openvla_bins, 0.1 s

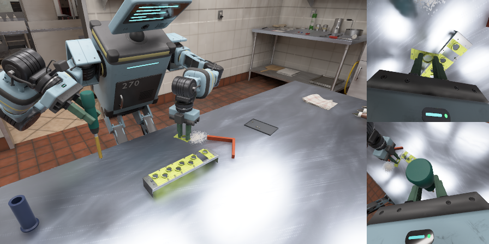R -259 -16 629, 72 62 30, -6 49 -87, 29. L 3 55 887, 0 87 50, 85 27 -46, 25. Base. Camera 601, 0 -87 -49

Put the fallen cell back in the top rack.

128 128 128 128 128 128 0 128 128 128 128 128 128 48 128 117 128
